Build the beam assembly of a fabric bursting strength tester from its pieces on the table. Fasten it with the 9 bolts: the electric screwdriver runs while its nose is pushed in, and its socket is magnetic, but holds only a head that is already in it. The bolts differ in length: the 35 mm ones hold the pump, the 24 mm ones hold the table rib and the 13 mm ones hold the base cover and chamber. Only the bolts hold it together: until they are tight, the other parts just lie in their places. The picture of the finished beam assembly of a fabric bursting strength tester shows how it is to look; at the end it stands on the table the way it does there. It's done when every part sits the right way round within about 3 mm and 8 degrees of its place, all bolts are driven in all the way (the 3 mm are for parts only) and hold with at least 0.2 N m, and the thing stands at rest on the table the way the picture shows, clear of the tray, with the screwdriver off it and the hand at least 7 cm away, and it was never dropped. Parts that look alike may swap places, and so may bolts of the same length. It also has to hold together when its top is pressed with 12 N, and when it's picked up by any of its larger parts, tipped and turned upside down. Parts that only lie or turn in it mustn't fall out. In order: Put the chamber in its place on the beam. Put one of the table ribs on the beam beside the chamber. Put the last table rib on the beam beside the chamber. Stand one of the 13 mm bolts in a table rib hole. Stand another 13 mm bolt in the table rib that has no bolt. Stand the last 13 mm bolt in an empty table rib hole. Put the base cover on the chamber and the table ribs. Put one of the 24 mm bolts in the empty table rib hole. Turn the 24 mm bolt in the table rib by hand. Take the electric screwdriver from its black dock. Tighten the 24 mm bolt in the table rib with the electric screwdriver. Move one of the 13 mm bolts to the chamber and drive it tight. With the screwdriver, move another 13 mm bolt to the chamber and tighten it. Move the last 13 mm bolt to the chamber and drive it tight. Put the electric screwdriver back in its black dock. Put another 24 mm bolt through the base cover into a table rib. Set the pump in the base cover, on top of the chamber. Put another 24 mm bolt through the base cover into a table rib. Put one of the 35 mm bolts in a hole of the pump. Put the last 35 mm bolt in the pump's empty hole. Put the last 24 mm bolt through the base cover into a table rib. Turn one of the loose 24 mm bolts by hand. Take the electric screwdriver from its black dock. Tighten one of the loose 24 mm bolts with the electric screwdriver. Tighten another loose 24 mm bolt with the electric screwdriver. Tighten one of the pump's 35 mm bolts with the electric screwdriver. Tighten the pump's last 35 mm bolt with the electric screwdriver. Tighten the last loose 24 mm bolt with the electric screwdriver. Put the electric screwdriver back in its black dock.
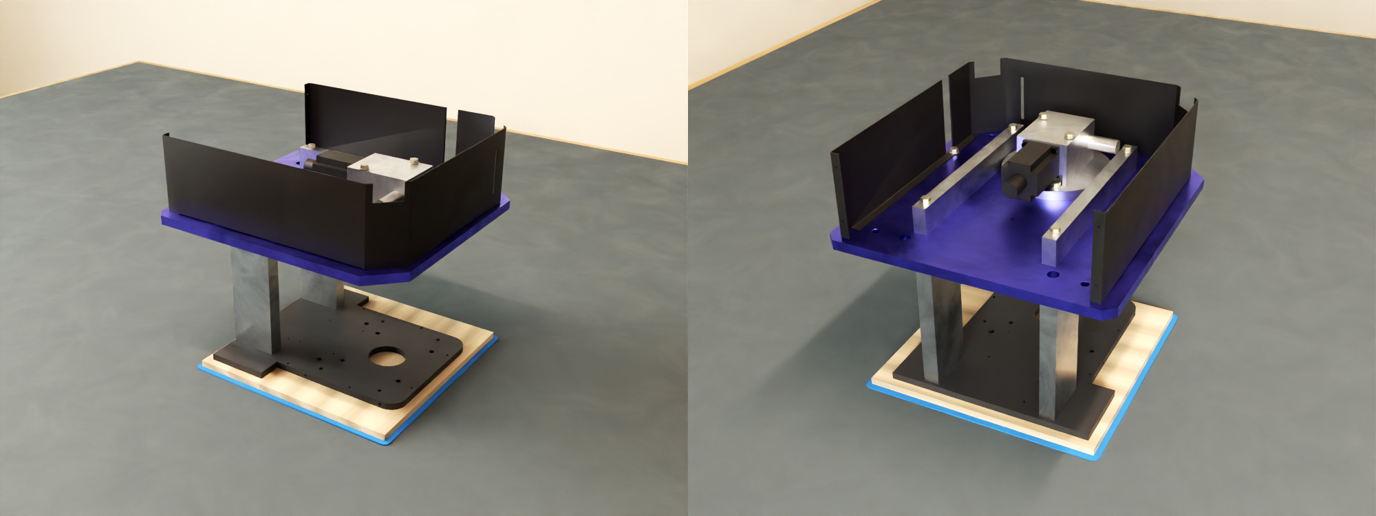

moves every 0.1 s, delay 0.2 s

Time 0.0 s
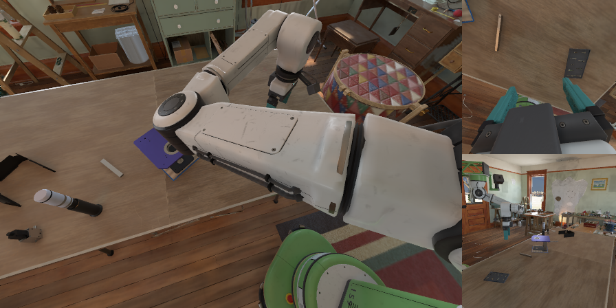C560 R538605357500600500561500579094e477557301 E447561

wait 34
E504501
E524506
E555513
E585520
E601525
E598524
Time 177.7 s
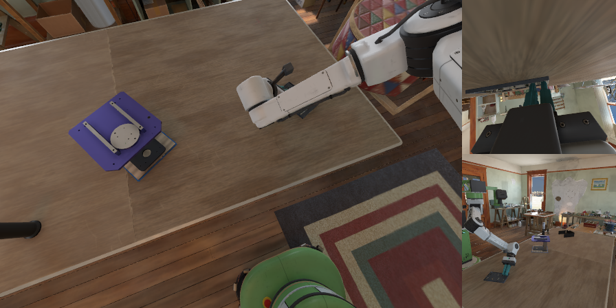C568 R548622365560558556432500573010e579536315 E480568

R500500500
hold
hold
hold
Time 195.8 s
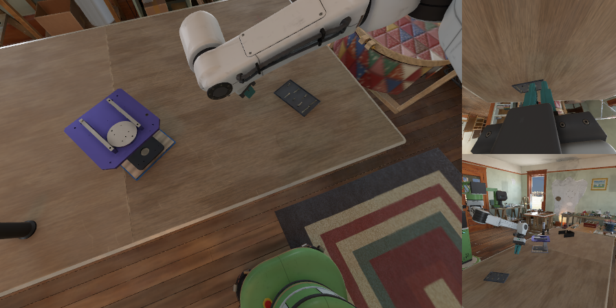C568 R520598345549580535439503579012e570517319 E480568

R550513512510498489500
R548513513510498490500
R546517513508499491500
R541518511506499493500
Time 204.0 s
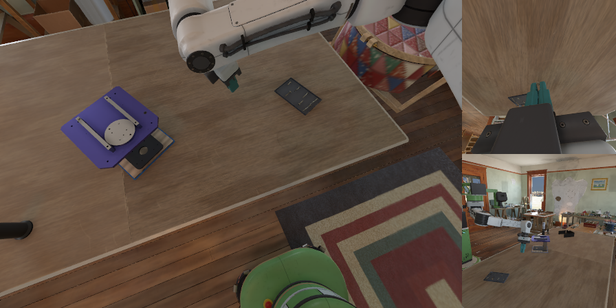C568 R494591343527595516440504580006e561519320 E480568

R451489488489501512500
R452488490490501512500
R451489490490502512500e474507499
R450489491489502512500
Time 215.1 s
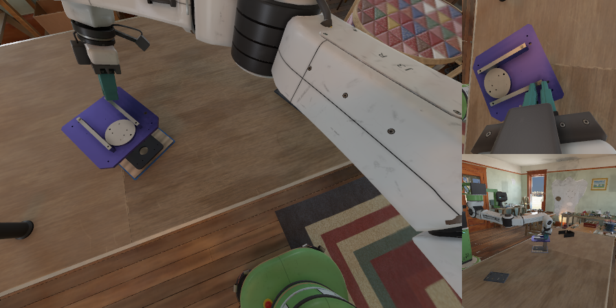C568 R418584327471589464441513580012e511531309 E480568

R501481500
R501481500
R501487500
R500494500
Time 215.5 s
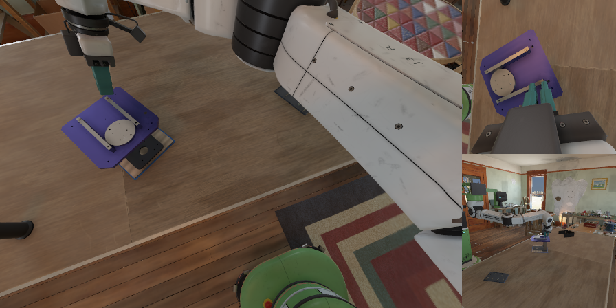C568 R418577327471589465441513580012e512528310 E480568

R500497501
hold
hold
hold
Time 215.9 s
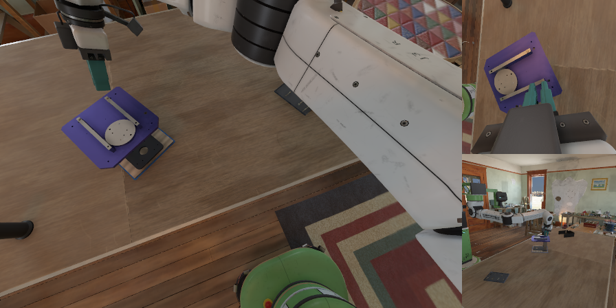C568 R418576327471589464441513580012e511527310 E480568

B501500500
B505499500
B513498500
R500500500 B520498500
B525498499
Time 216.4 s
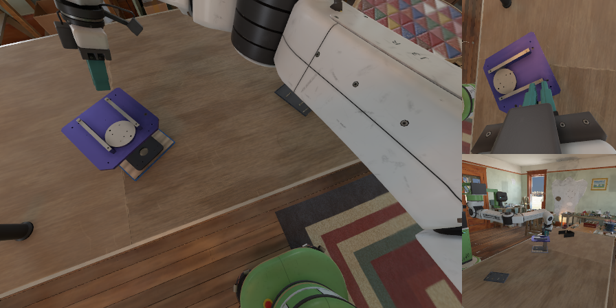C568 R418576327471589464441513580012e511527310 E480568

B528497499
B527496500
B524497500
B518498499
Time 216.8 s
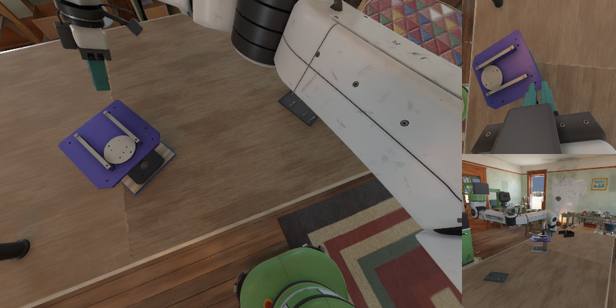C568 R418576327471589464441513580012e512527310 E480568

B511499499
hold
hold
hold
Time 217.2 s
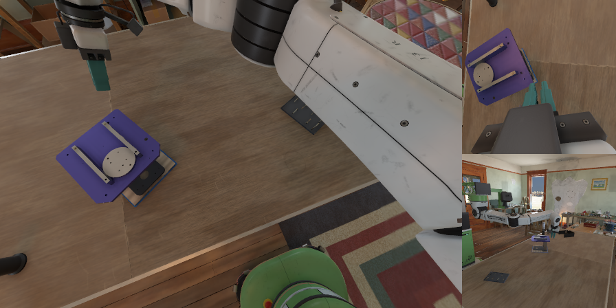C568 R418576327471589464441513580012e512527310 E480568

hold
hold
hold
hold
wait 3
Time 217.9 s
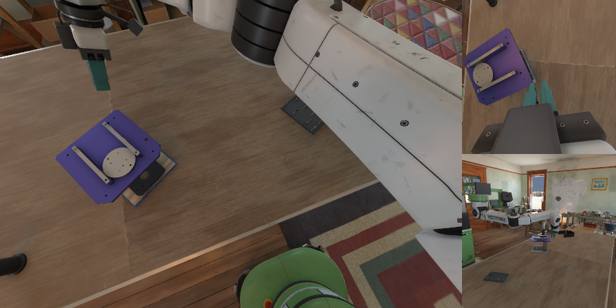C568 R418576327471589464441513580012e511527310 E480568

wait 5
R501500500500500500503
R505501500
R512503502499501500500
R523506504498505499500
R533508505496510498503
R543509506493517497495e552513515
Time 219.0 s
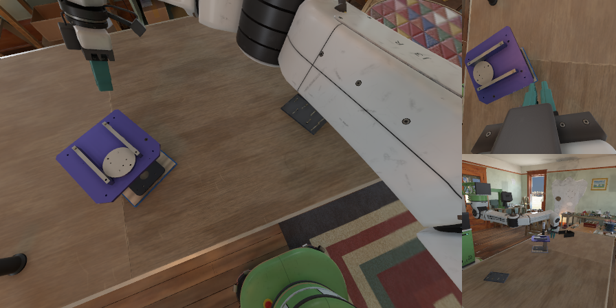C568 R423578328471589464444514582015e518529312 E480568

R548510506490523495500
R550510505487528494500
R550511504485530493505e560516505
R550509505484531493500
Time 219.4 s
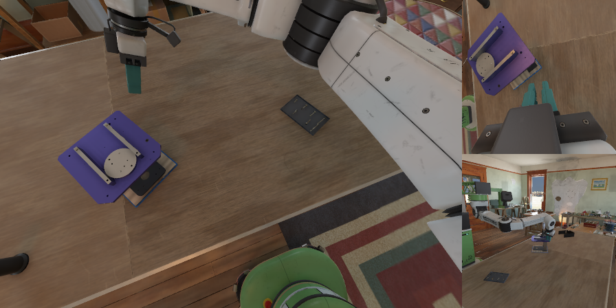C568 R440583330466586463468526591015e542538317 E480568

R550509505483531493500
R551509506482530493500e553512492
R552511507481529492500
R550510507480529492500
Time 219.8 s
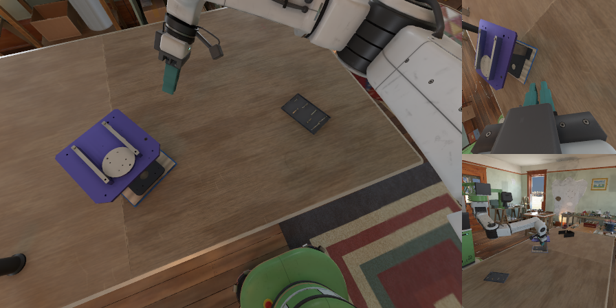C568 R461585332456581461514549586010e567542316 E480568

R548510505480529492500e544510485
R548509506479528491500
R548509507478527491500
R547509508477527491500e534504483
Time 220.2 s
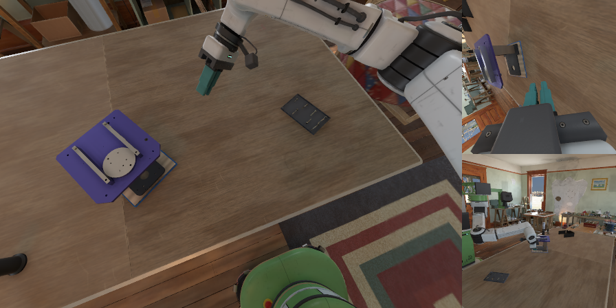C568 R482590335448575459553566554010e586547309 E480568

R547508508477526491500
R547508509476525491500
R547508510476525491500e524499485
R547509513475524491500
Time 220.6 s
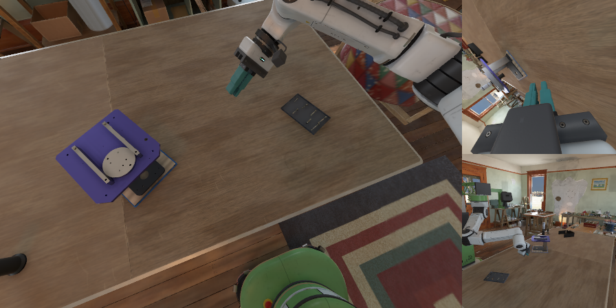C568 R503594339440568457574567504010e600549302 E480568

R547510514474523491500
R546511514474523491500e511497493
R546511513473522490500
R547511513473521490500
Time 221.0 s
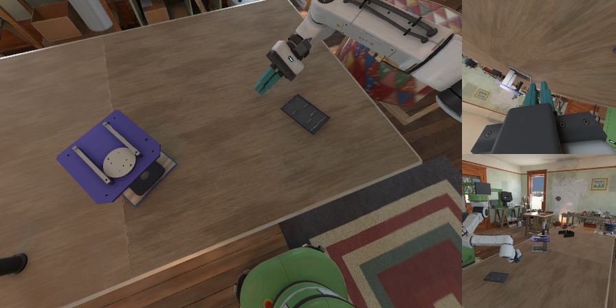C568 R523599344433559455574549454010e607548297 E480568

R547513512473519491500
R547516512477516492500
R542519510483511494500e489501508
R532519508490506496500
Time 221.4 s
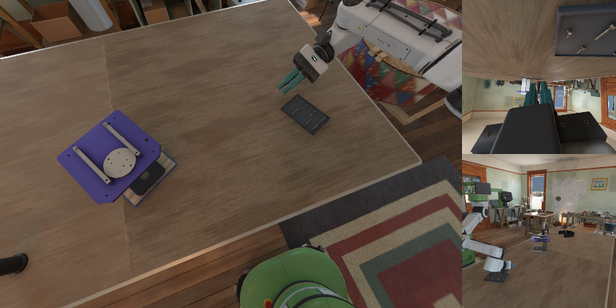C568 R546605351426550455557510418010e606549297 E480568

R522518506496503498500
R511513502
R504509499
R500506499
